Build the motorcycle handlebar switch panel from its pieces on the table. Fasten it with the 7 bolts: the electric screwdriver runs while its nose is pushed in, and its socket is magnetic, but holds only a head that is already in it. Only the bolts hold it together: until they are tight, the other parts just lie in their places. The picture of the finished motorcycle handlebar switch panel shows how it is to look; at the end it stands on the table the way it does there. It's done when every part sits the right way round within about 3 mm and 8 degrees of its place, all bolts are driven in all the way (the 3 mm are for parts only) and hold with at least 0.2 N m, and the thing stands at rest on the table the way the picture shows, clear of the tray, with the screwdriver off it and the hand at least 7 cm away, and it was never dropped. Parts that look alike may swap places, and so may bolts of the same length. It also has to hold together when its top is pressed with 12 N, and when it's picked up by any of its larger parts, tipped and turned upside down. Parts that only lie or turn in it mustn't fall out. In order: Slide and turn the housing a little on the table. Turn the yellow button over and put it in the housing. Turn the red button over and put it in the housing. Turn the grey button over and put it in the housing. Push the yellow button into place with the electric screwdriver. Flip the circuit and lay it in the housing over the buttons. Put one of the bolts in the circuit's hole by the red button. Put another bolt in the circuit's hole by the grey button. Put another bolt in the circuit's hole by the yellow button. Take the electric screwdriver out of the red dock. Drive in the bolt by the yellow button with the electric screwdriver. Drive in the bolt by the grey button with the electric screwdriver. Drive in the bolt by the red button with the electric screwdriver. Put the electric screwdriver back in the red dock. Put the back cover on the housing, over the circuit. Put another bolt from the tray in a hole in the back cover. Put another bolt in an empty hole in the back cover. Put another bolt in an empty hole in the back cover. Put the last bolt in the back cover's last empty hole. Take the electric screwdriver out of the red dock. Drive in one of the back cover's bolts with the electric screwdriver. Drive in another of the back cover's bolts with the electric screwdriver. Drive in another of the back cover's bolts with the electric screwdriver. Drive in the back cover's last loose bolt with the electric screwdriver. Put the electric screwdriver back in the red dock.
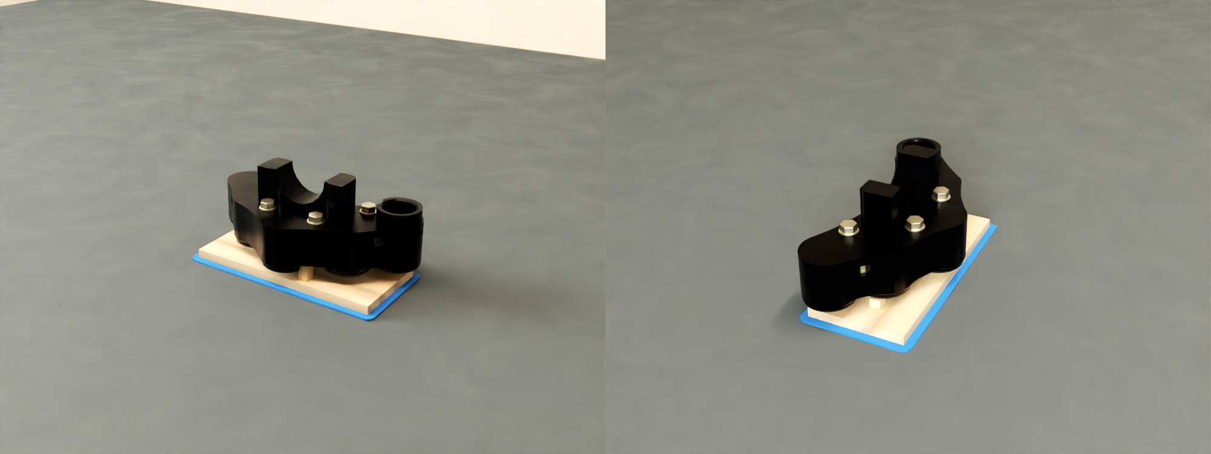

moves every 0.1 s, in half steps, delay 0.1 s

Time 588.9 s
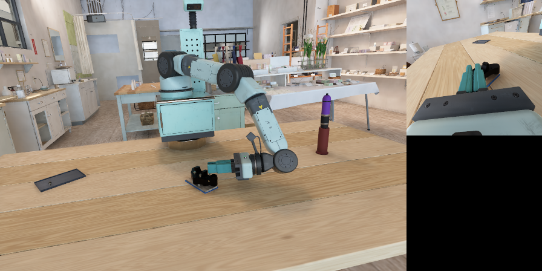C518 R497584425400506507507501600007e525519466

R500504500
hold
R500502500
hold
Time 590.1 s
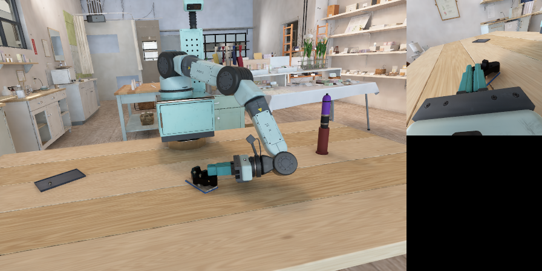C518 R497586425400506507507501600007e525521466

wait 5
R500502500
hold
R499502498
R501502497
R502504499
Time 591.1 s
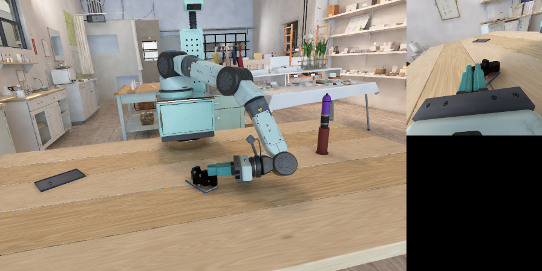C518 R497586425400506507507501600007e524522466

R501504502
R499502503
hold
R498502501
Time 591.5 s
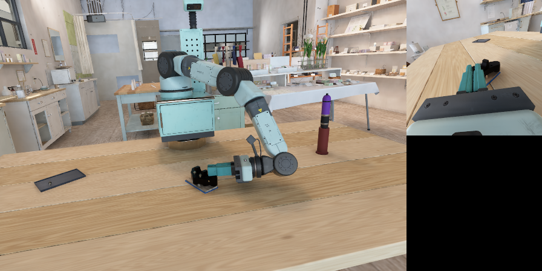C518 R497586425400506507507501600007e525521466

hold
hold
R500502500
hold
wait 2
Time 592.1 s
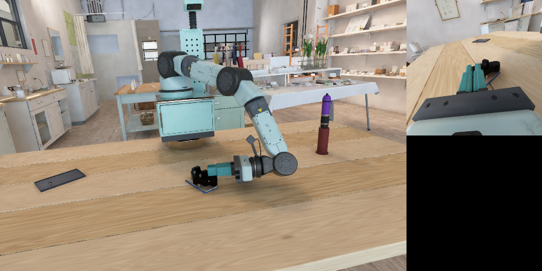C518 R497586425400506507507501600007e524522466

hold
Re511502511
hold
R500502500500498500500
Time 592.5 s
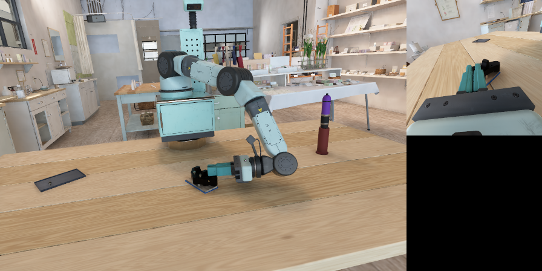C518 R497586425400506507507501600007e526522467

hold
hold
R499502503
hold
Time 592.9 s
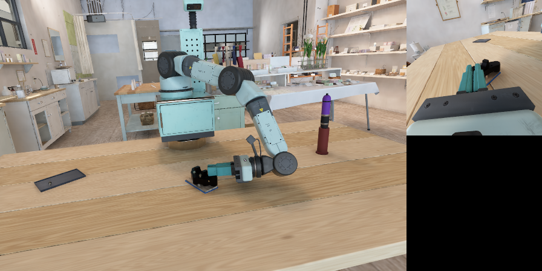C518 R497586425400506506506501600007e526522467

R500502500
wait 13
R500500500
hold
R500498500
hold
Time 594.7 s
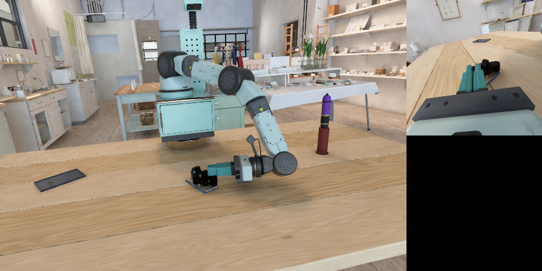C518 R497586425400506506506501600007e526521467

hold
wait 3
R500500500500500500507
hold
hold
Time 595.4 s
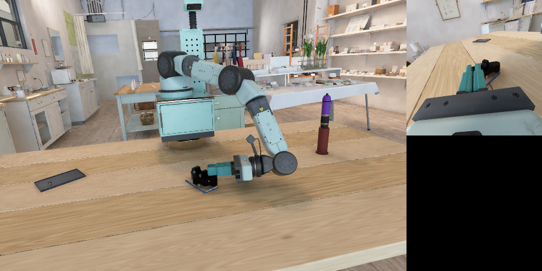C518 R497586425400506506506501600014e526521467

hold
R500498500
R504492500
R513486499
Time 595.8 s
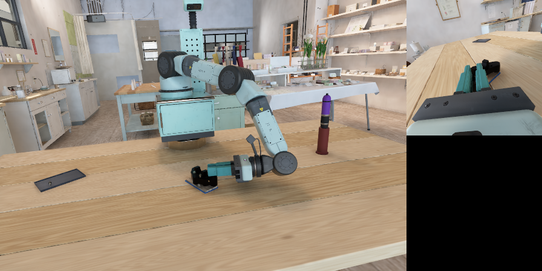C518 R497586425400506506506501600014e526521467

R523484499
R530484499
R526488500
R515494500
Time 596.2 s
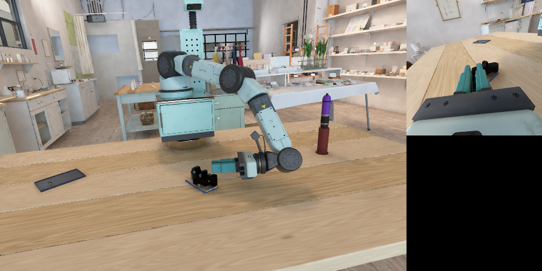C518 R502583425400506506506501600014e528520468

hold
hold
hold
hold
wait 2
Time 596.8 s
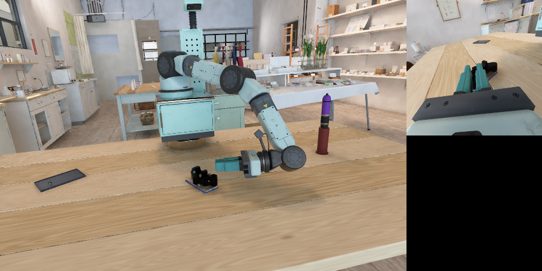C518 R503582425400506506506501600014e528521469

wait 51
R500498500500500500505
R494492500500502500500
R483486501500504496500
R454484504500508489500e496436484
R425488507499512481497
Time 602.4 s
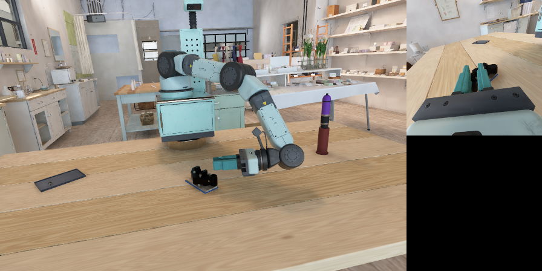C518 R496580426401511510510500599019e527514467

R405492511496516476500
R399496512495518472500
R392498512495520472500
R391498513495520472500
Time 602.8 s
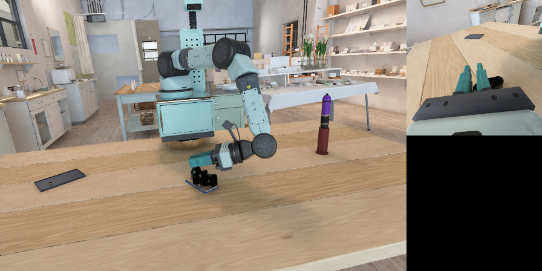C518 R478579428406528520521501598016e518495460

R393496514493518473500
R393496514493518473500
R393500514491518473500
R395502513491518473500
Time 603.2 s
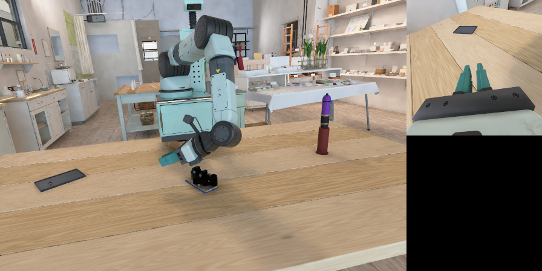C518 R453579432418548531535501594016e503480454

R393502514489520474500
R399502512489518474500
R394504511487518475500
R397506508487518475500
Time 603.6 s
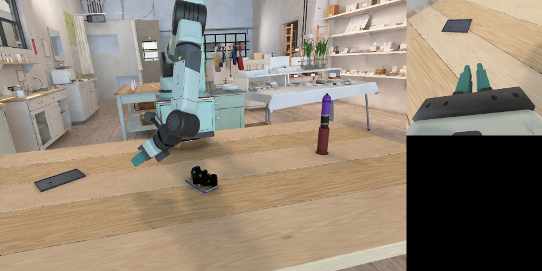C518 R431580434433565536548501588016e484470451

R395506507486518476500
R396506506486518476500
R396510506486518476500
R396512506484518476500
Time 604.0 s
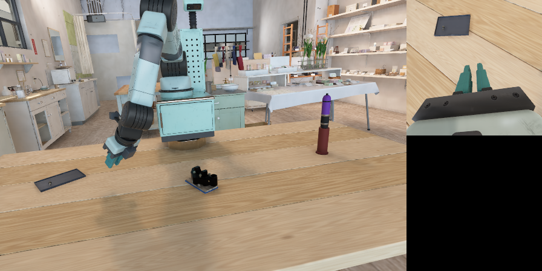C518 R412581436448577536558500582016e461465451

R400514509483518479500
R402514508483518479500
R399516507481518480500
R396518506481518480500
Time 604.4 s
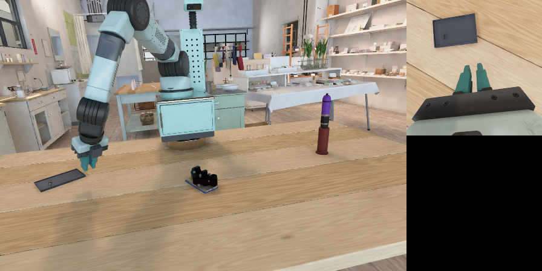C518 R391584438465588532568501573016e437464457

R398518505481518480500
R396514506479518481500
R407514506480516482500
R416514507481514486500
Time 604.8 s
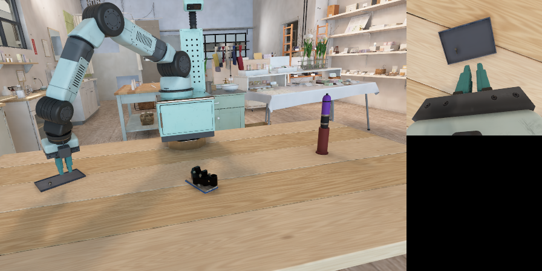C518 R368588439483596521578500563016e414468467

R435518505485512489500
R444520506488510492500
R468522500493506494500
R487518499497502497500
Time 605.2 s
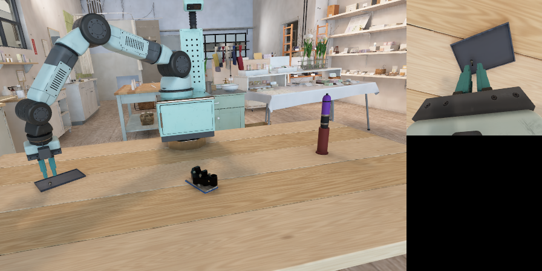C518 R359591440489598515581500558016e403475474

R497512499
hold
hold
hold
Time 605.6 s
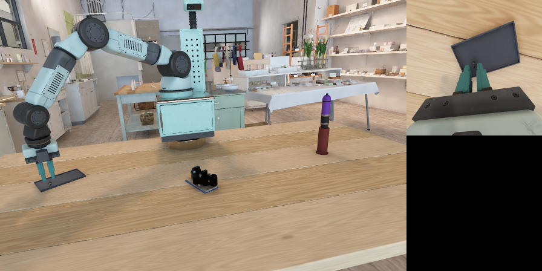C518 R358593440489598514581500558016e402476474

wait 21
R495504504
R490508513
R488512518500498500500
R489514520
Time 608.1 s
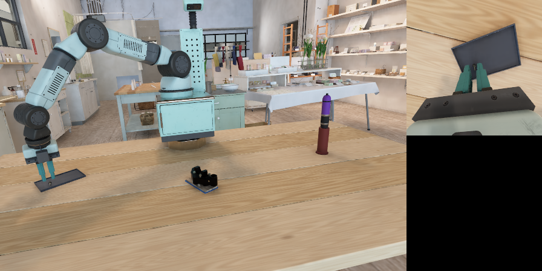C518 R357594442489598514581500558016e401477474

R491518515
R494518507
R496516502
R498510501
